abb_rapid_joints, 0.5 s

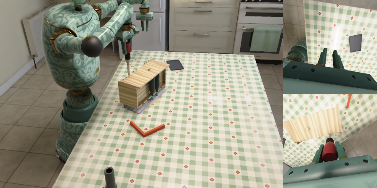R joints 115 42 -79 117 -118 130 55, 409 -164 1091, 0 0 -100, -40 -92 0, 36. L joints 93 79 -69 121 143 -129 -6, 397 375 1013, 0 0 -100, 100 -9 0, 20. Torso joints 275. Base. Camera 793 -1544 1723, -19 82 -54, 98 20 -4
T_ROB_R: MoveAbsJ [114.8,42.2,-78.8,116.8,-117.5,130.2,54.6], vmax, fine, tool0;
T_ROB_R: g_MoveTo 36.1;
T_ROB_L: MoveAbsJ [93.0,78.8,-68.7,120.6,142.9,-129.2,-6.4], vmax, fine, tool0;
T_ROB_L: g_MoveTo 19.7;
Set_torso [274.9];
Set_base [0.0,0.0,0.0];

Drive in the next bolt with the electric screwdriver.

T_ROB_R: MoveAbsJ [114.2,42.2,-78.7,117.2,-117.7,129.7,55.1], vmax, fine, tool0;
T_ROB_R: g_MoveTo 26.1;
T_ROB_L: MoveAbsJ [93.0,78.8,-68.7,120.6,143.0,-129.3,-6.3], vmax, fine, tool0;
